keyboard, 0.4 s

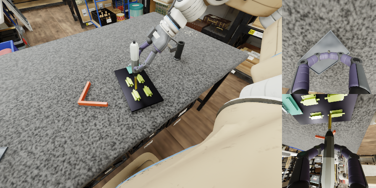R -19 278 355, -64 76 -12, 22 3 -97, 20, tips 0 -18 146, 0 18 145. L -531 431 64, -1 100 1, 60 0 80, 0, tips 0 7 130, 0 -6 130. Base. Head -37 52. Camera 459, 0 79 61, 100 0 0

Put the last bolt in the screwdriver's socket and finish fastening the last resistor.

R> a3 r2 k1 e2 l1 x15 L> d1 r1 q2
